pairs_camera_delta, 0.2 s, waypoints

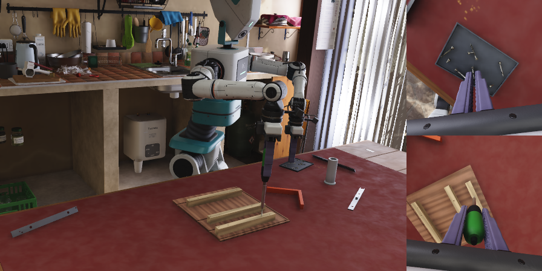R 203 112 1410, -6 96 28, -2 28 -96, 30. L 408 110 2025, -6 95 29, -3 29 -96, 6. Base. Camera 702, 5 -95 -29

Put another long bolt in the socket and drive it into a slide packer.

R: position x=+0 y=-2 z=-1 rotation rx=+0.0 ry=+0.0 rz=+0.2 grip=-30 | L: position x=+0 y=-1 z=+0 grip=+2 | base forward=-1 left=+0 turn_left=+0.0
